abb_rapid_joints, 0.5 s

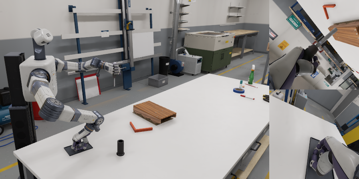R joints 70 69 -102 108 89 -100 -149, 314 -405 -3, -3 -10 -99, -98 -21 5, 0, tips 18 40 104, 19 53 106, 7 45 63, -10 43 56, -22 42 51. L joints 64 52 -57 124 27 -49 -43, 621 148 345, 98 18 -9, -16 97 19, 0, tips 35 -64 103, 20 -39 66, 5 -37 66, -9 -31 64, -22 -30 63. Torso joints 644. Base. Camera 433 -1636 815, 15 93 -33, 99 -15 3
T_ROB_R: MoveAbsJ [70.0,68.6,-102.1,107.8,88.9,-100.4,-148.8], vmax, fine, tool0;
T_ROB_R: g_MoveTo 0.0;
T_ROB_R: Set_thumb [17.7,40.3,104.2];
T_ROB_R: Set_index [19.2,53.3,106.0];
T_ROB_R: Set_middle [6.7,44.9,62.7];
T_ROB_R: Set_ring [-10.1,42.6,55.9];
T_ROB_R: Set_little [-21.7,42.1,50.9];
T_ROB_L: MoveAbsJ [64.2,51.5,-56.7,123.9,27.3,-49.5,-42.9], vmax, fine, tool0;
T_ROB_L: g_MoveTo 0.0;
T_ROB_L: Set_thumb [34.5,-64.4,102.6];
T_ROB_L: Set_index [20.2,-39.4,65.6];
T_ROB_L: Set_middle [5.5,-37.5,66.2];
T_ROB_L: Set_ring [-9.0,-31.5,63.8];
T_ROB_L: Set_little [-21.5,-29.8,62.6];
Set_torso [643.9];
Set_base [0.0,0.0,0.0];

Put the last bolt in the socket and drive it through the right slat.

T_ROB_R: MoveAbsJ [71.8,70.3,-100.5,110.1,90.9,-103.0,-148.6], vmax, fine, tool0;
T_ROB_R: Set_thumb [17.7,40.8,104.8];
T_ROB_R: Set_index [19.2,52.2,106.0];
T_ROB_R: Set_middle [6.7,44.9,64.2];
T_ROB_R: Set_ring [-10.1,42.6,57.5];
T_ROB_R: Set_little [-21.0,41.2,51.6];
T_ROB_L: MoveAbsJ [66.3,47.9,-56.8,122.8,29.2,-51.4,-42.7], vmax, fine, tool0;
T_ROB_L: Set_thumb [34.4,-65.8,102.2];
T_ROB_L: Set_index [20.6,-45.4,57.6];
T_ROB_L: Set_middle [4.6,-45.5,60.2];
T_ROB_L: Set_ring [-10.5,-41.8,55.7];
T_ROB_L: Set_little [-22.3,-40.8,47.6];
Set_base [0.1,0.2,0.0];
